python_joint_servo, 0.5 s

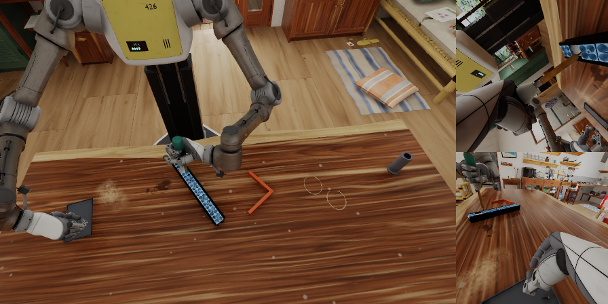R joints 37 43 -28 71 93 -80 -32, 628 -301 58, -41 21 -89, 57 82 -7, 0, tips 18 39 122, 19 62 123, 7 47 80, -11 43 71. L joints 21 32 -24 106 121 -72 -159, 505 13 194, 35 -94 -3, 94 35 3, 0, tips 22 -64 115, 22 -41 73, 6 -40 72, -10 -37 66. Torso joints 765. Base. Camera 954 203 869, -56 4 -83, 11 99 -2
right.servo_j([0.649, 0.749, -0.487, 1.236, 1.621, -1.395, -0.560])
right.gripper.move(0.000)
right.move_thumb(0.018, 0.039, 0.122)
right.move_index(0.019, 0.062, 0.123)
right.move_middle(0.007, 0.047, 0.080)
right.move_ring(-0.011, 0.043, 0.071)
left.servo_j([0.371, 0.563, -0.414, 1.858, 2.112, -1.253, -2.781])
left.gripper.move(0.000)
left.move_thumb(0.022, -0.064, 0.115)
left.move_index(0.022, -0.041, 0.073)
left.move_middle(0.006, -0.040, 0.072)
left.move_ring(-0.010, -0.037, 0.066)
torso.move(0.765)
base.move(0.000, 0.000, 0.000)

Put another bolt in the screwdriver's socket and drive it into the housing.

right.servo_j([0.699, 0.741, -0.544, 1.184, 1.508, -1.363, -0.899])
right.move_ring(-0.011, 0.044, 0.071)
left.servo_j([0.373, 0.566, -0.416, 1.862, 2.110, -1.251, -2.774])
left.move_thumb(0.024, -0.071, 0.111)
left.move_index(0.022, -0.047, 0.062)
left.move_middle(0.006, -0.050, 0.064)
left.move_ring(-0.011, -0.044, 0.059)
